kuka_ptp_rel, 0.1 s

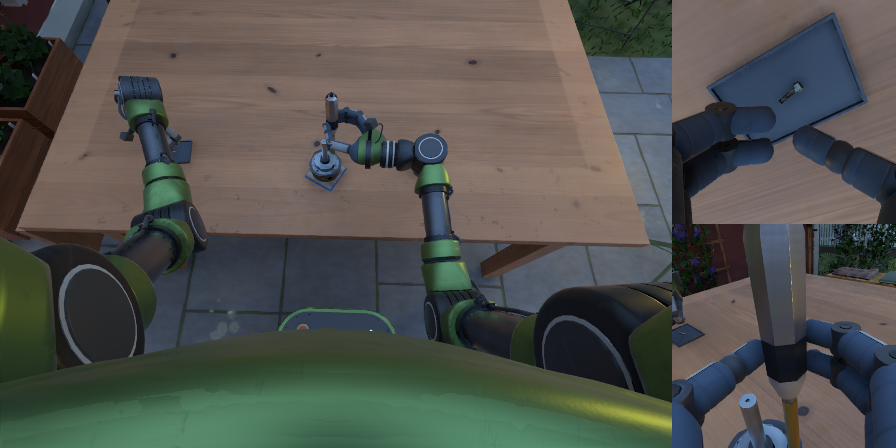R joints -5 4 94 83 -82 12, 591 24 198, 69 72 -11, 72 -69 1, 22, tips 0 -19 144, 12 20 146, -12 20 145. L joints 23 28 68 -26 -65 -138, 625 505 49, 0 0 -100, 48 88 0, 11, tips 0 14 129, 12 -14 130, -12 -13 130. Torso joints 606. Base. Camera 89 3 825, 36 1 -93, 3 -100 0

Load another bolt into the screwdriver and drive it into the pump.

R: GRIP(7.4)
L: GRIP(10.2)
